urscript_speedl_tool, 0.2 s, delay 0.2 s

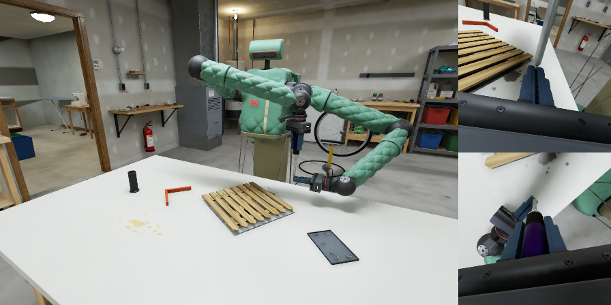R 308 290 981, 1 100 0, -46 1 89, 30. L 320 450 976, -87 7 50, 50 0 87, 2. Base. Camera 539, 0 31 95, 100 0 0

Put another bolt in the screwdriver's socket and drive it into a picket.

speedl(in_tool([-0.002, 0.001, 0.006, 0.00, -0.01, 0.02]), a=5) # right
rq_move(210) # right
speedl(in_tool([0.000, 0.000, 0.000, 0.00, 0.02, -0.01]), a=5) # left
rq_move(248) # left
set_base([0.000, 0.000, 0.00])
